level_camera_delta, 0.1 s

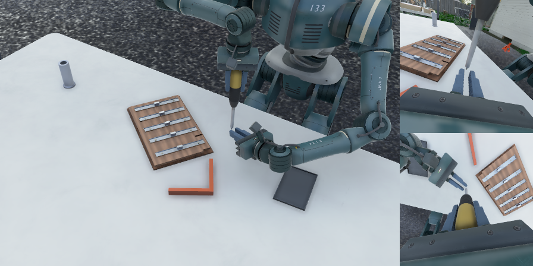R 108 692 936, 0 100 0, -100 0 4, 33. L 120 863 920, -53 27 81, 84 0 55, 12. Base. Camera 1692, 0 68 73, 100 -1 0

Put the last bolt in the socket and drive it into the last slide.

R477497512500500500468 L517487483497498494500 B500500500
